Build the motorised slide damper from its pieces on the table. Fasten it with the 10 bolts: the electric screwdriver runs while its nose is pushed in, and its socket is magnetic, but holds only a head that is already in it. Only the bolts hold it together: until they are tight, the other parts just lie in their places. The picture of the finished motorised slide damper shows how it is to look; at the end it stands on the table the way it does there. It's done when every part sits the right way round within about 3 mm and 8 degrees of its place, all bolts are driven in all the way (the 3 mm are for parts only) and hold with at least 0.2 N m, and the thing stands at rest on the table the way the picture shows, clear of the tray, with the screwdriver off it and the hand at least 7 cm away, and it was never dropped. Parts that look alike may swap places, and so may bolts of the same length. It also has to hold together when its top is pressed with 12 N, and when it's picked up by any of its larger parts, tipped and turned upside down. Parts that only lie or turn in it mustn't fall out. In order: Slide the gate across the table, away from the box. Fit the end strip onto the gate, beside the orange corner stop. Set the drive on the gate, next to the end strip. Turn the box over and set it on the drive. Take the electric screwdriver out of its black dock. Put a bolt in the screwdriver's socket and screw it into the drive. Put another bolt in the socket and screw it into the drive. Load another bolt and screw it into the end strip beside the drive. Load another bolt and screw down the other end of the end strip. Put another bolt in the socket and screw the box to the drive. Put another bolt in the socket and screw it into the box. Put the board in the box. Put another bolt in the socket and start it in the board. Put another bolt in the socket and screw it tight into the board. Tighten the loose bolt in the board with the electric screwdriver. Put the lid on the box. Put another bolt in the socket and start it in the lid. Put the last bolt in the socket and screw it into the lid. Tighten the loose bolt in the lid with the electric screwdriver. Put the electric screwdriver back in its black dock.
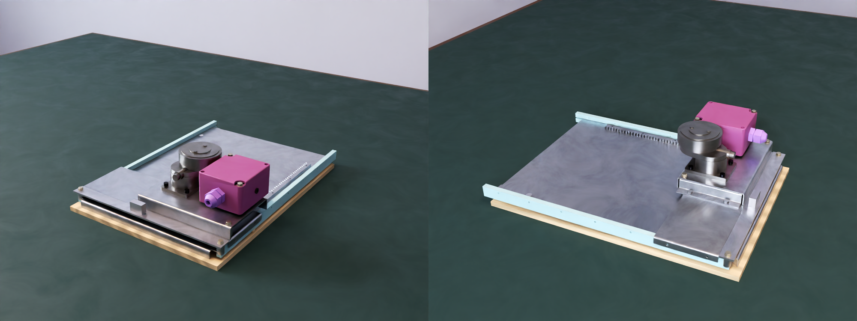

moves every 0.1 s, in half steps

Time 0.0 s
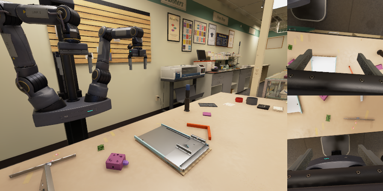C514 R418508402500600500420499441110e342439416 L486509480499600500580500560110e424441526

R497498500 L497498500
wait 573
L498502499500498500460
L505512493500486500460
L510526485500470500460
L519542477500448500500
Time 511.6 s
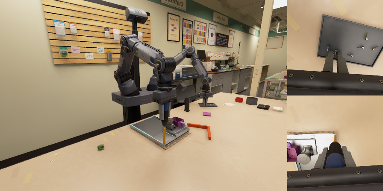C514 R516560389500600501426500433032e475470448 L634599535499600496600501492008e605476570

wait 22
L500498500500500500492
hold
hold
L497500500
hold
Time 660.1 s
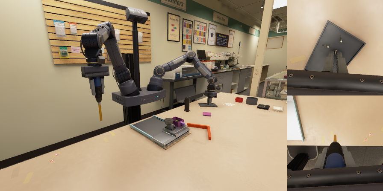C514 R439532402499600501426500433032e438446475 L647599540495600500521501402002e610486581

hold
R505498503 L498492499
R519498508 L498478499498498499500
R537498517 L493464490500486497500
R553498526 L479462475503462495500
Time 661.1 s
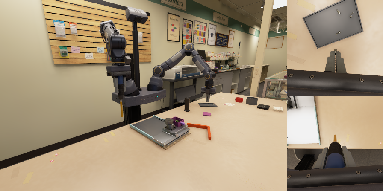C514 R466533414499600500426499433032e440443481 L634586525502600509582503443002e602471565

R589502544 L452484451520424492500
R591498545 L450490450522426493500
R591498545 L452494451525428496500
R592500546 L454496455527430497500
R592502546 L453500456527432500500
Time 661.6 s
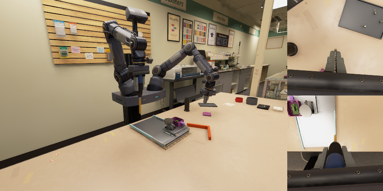C514 R490534425499600500426499433032e445443481 L622584512495595531600504506002e596472543

R590502542 L455500460525436503500
R592502544 L452498461526438509500
R590502542 L454498462525442513500
R589500541 L455500460524444515500
R590500542 L454500457523444516500
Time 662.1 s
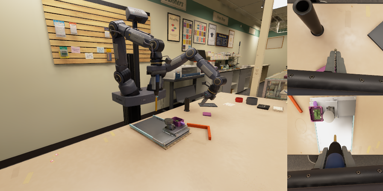C514 R514535436499600500426499433032e455444478 L610584501466584542582504558002e595484529

R589498541 L456498459522446518500
R590498542 L455496460519448521500
R589496541 L456494461518450523500
R589498541 L457494460517450524500
R589500541 L460492459514452525500
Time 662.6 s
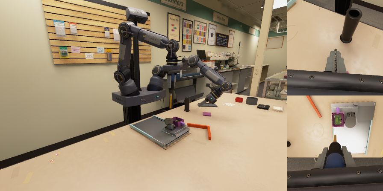C514 R538535446499600500426499433032e471446477 L599583490433567532546503589002e598499524

R586502542 L465490460509454526500
R587502540 L466492461505456528500
R589500541 L466494461503458530500
R587500543 L466496458503458530500
R585500543 L466496458503458530500
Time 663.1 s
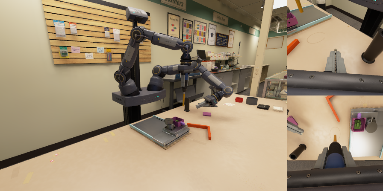C514 R562537457499600500426499433032e489452478 L590582479411546504508505600002e603508527

R586500542 L466496461502458528500
R584500540 L470496463502458528500
R573500535 L476496465500460527500
R560498530 L478496469501466523500
R543498523 L483496476501476516500
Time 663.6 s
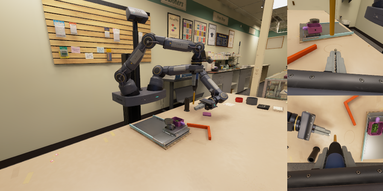C514 R581537466499600500426499433032e505462483 L584581469407525473473501596002e607513533

R526498516 L487496483502484511500
hold
R500496503
L497498500
hold
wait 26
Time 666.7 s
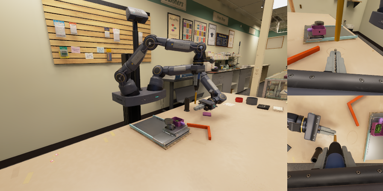C514 R584537468499600500426499433032e508464484 L583581468407521469468500595002e608513534

R497508500
R497524500
R497530500
R496522502
R496510502
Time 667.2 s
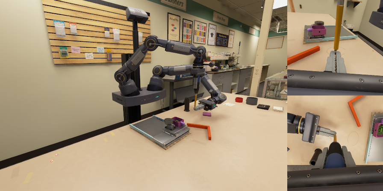C514 R584543468499600500426499433032e509465484 L583581468407521469468500595002e608513534

R496506502
R497504500
R499506502 L497496500
R497506500
R497508500
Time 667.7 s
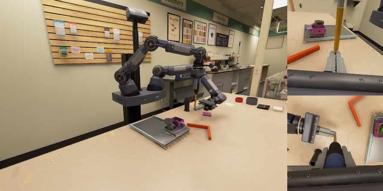C514 R584544468499600500426499433032e510466484 L583581468407522469468499595002e608513534

R497508500
R497510500
hold
R494508501
hold
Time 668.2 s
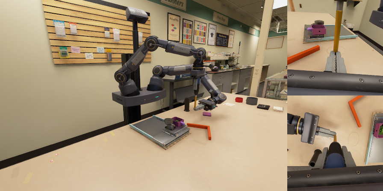C514 R584545468499600500426499433032e510466483 L583581468407522469468500595001e608513534

hold
hold
hold
hold
hold
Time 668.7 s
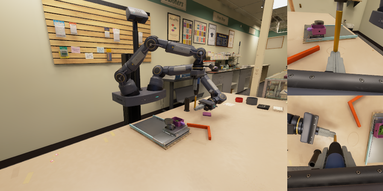C514 R584545468498600499426498433032e510466484 L583581468407522470469499595000e608513534

hold
L497496500499498502513
R498502503
hold
R500500500
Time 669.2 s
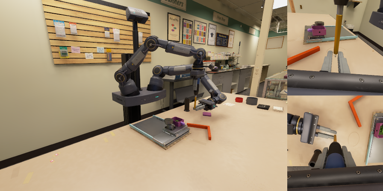C514 R584546468499600500426499433032e510466484 L583581468407521469468500595013e608513535

R498494499
R498492499
R499492502
hold
hold
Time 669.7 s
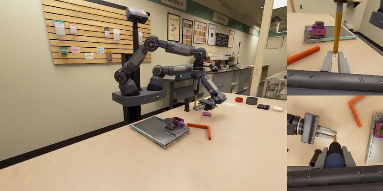C514 R584545468499600500426499433032e510466483 L583581468407521469468500595013e608513535

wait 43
R496494499
R496484499
R490476497 L502498504501500496500
R480472490 L514502515503500490500
R467474481 L529506528507500480500
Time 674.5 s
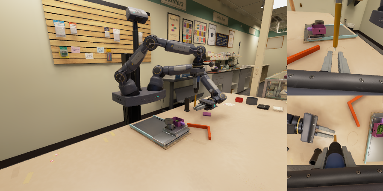C514 R583541467499600500426499433032e508464483 L584581469408524469468500595013e608512535

R451480472 L545510544511498471500
R440488464 L556508555512498462500
R435494456 L565510564516496457500
R437496455 L569512564517496456500
R438496453 L573512567517498456500e491442526
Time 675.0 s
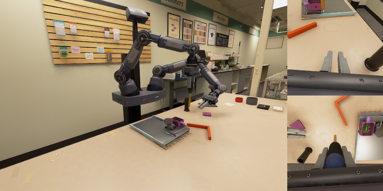C514 R569539457499600500426500433032e497457479 L600585483422556471465499594013e608496541

R435494453 L574510568517498456496
R437494455 L570508570517498456500
R437496457 L566508569517498456500
R437502457 L568508570517498456505
R440504457 L569506569517498456500
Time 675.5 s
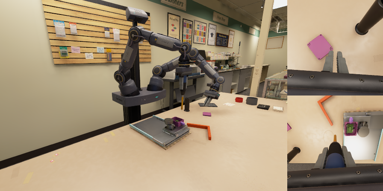C514 R553539445499600500426500433032e485453474 L619588502452585481463500593008e604481547

R441502458 L570504570518496454500
R447502464 L572502571520496455500
R461508472 L573504574519496457500
R477514484 L573506574519498457500
R490518493 L573508574519498457500
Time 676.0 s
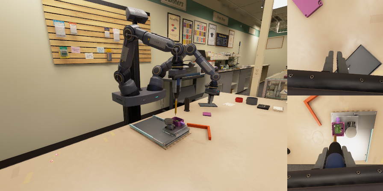C514 R541542437499600500426500433032e478452471 L638589520489599496460500592008e598472547

R496516499 L575506573520496455500
L574504572521496456500
L566502567520498458500
R499496502 L555506557516498464500
L538512540510498475500
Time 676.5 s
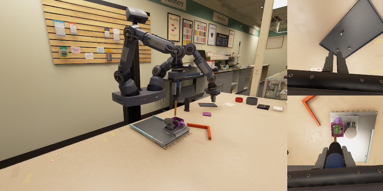C514 R541544437499600500426499433032e479453471 L657591538526596512458500591008e594472540

L521522522507498487500
L507524507
L499512502501500498500
L497502500
hold
